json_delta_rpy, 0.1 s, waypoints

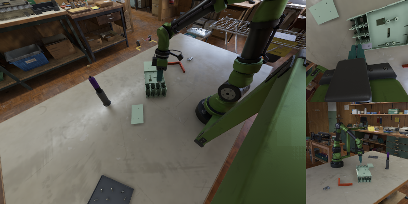R 322 108 140, -7 17 -98, 70 -69 -17, 7. Camera 31 449 536, 41 -41 -81, -71 -71 0

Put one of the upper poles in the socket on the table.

{"arm": {"position": {"x": -8.4, "y": 7.8, "z": -4.8}, "rotation": {"roll": -6.8, "pitch": -3.0, "yaw": 3.7}, "grip": 0.00}}
